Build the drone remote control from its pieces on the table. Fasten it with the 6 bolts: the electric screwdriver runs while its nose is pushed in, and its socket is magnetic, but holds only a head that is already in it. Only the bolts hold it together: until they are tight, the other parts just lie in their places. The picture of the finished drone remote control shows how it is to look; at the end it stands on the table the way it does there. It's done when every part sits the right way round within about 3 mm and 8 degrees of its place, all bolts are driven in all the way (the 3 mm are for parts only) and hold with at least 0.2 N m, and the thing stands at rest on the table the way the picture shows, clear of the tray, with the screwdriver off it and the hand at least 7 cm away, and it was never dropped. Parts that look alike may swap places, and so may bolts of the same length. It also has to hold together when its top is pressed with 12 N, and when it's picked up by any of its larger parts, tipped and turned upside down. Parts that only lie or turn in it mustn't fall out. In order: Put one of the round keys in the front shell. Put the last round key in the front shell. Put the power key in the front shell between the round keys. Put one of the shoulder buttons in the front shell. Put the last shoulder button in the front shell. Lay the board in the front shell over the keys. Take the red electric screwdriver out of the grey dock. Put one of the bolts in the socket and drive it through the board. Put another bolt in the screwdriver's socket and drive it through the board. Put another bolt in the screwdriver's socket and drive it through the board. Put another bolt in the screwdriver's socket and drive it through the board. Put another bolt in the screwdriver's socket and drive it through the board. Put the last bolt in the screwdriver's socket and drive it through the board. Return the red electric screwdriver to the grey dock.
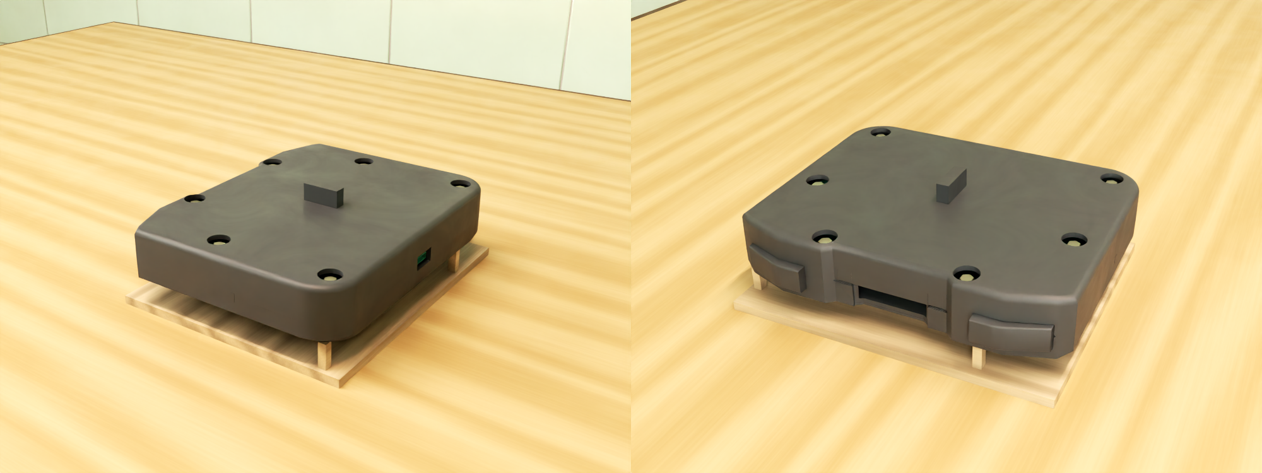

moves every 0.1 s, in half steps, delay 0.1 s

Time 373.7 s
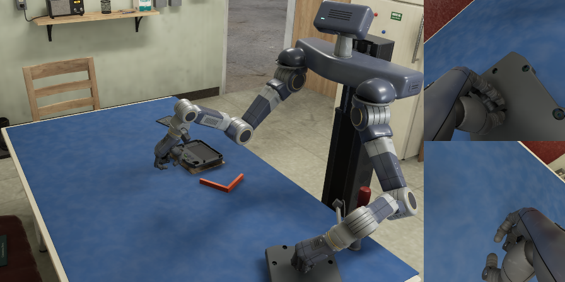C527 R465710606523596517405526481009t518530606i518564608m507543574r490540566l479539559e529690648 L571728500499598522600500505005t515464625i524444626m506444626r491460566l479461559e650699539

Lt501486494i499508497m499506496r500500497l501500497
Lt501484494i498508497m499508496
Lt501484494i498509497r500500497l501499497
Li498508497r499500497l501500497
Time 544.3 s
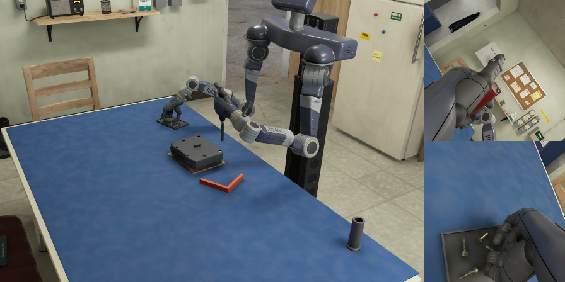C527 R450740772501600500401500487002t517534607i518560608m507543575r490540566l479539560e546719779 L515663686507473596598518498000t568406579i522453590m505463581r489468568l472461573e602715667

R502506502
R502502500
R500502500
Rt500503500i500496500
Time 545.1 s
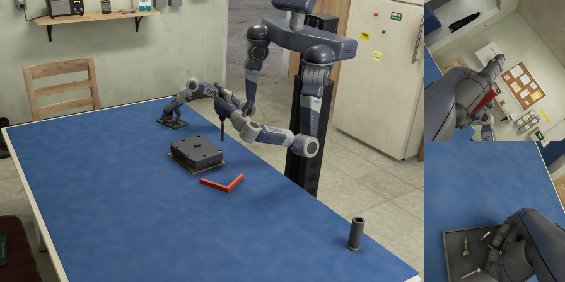C527 R450742772500600499401500487000t517538607i519555608m507543575r490540566l479539560e547719779 L515663686507473596598518498000t568406579i522453590m505463581r489468568l472461573e602715667

Rt500503500
R502506502t501503498i501497498m500500499
Rt501503497i501497497m500500498r500500498l500500499
Rm500500497l500500498
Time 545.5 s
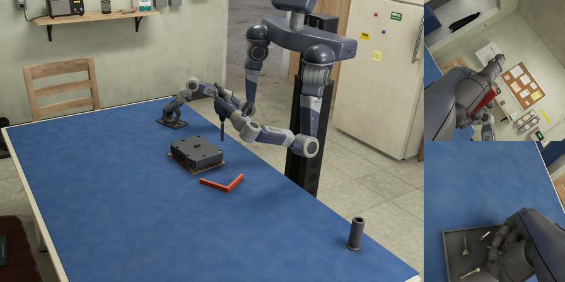C527 R450742772500600499401500487000t517539607i519553608m507543574r490540566l479539560e547719779 L515663686507473596598518498000t568406579i522453590m505463581r489468568l472461573e601715667

R502502500i500497499r500500498 L500498502
Rt500502499
Rr500500499
hold
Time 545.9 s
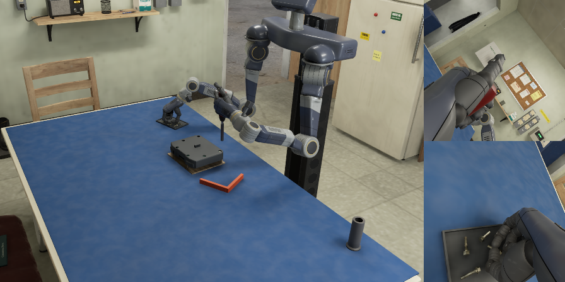C527 R450742772500600499401500487000t518539605i519553607m507543572r490540564l478539558e547719779 L515663686507473596598518498000t568406579i522453590m505463581r489468568l472461573e601715667

Rl501501499
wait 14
Rt500502500i500497498
hold
hold
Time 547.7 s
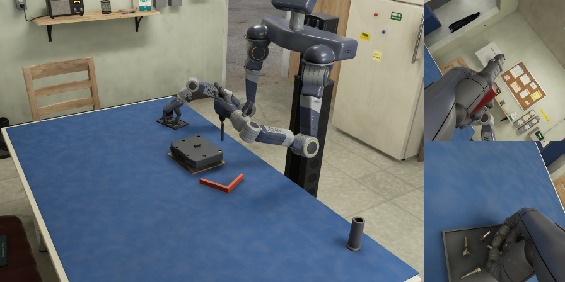C527 R450742772500600499401500487000t517539606i519552607m507543571r490540563l479540557e547719779 L515663686507473596598518498000t568406579i522453590m505463581r489468568l472461573e601715667

hold
Ri501497498
hold
hold
hold
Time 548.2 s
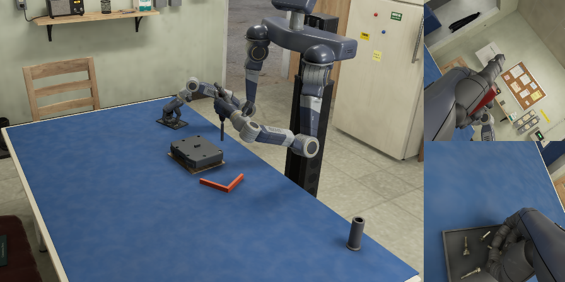C527 R450742772500600499401500487000t517539606i519552607m507543571r490540563l479540557e547719779 L515663686507473596598518498000t568406579i522453590m505463581r489468568l472461573e601715667

hold
hold
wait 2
R502498502
R502494502
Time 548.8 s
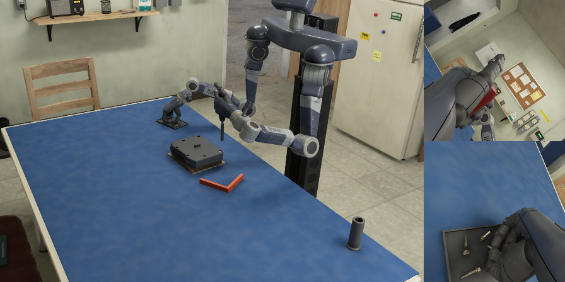C527 R450742772500600499401500487000t517539606i520552607m507543571r490540563l479540557e547719779 L515663686507473596598518498000t568406579i522453590m505463581r489468568l472461573e601715667

R500488500m500500499
R500480500t501503499i501495497r500501499
R502470500t501504498
R506456491502496502500t501505498i501494496m500500499l500500499 L500496500
